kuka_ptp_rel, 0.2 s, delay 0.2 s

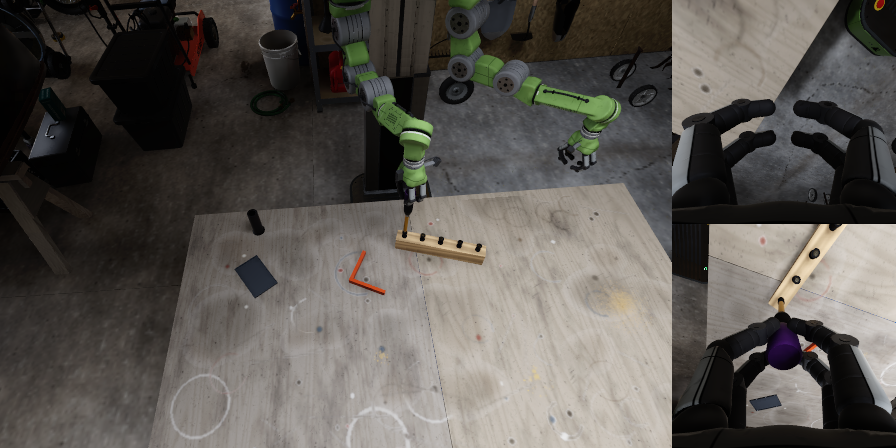R joints -15 30 63 18 54 -139 49, 622 -51 277, 3 1 -100, 94 34 4, 6, tips 20 -11 145, 18 11 146, -18 10 145, -18 -12 145. L joints 50 10 68 18 40 -119 21, 409 588 136, -1 0 -100, -86 -51 1, 16, tips 18 16 131, 18 -16 131, -18 -16 131, -18 16 131. Torso joints 729. Base. Camera 1436 -252 1286, -59 -3 -81, 4 100 -7

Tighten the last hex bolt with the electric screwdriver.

R: PTP_REL {A1 -0.02, A2 -0.13, A3 -0.68, A4 0.40, A5 -0.50, A6 0.70, A7 -0.49}
R: GRIP(0.0)
L: PTP_REL {A1 -0.06, A2 0.14, A3 -0.12, A4 -0.06, A5 -0.04, A6 0.03, A7 0.03}
L: GRIP(15.9)
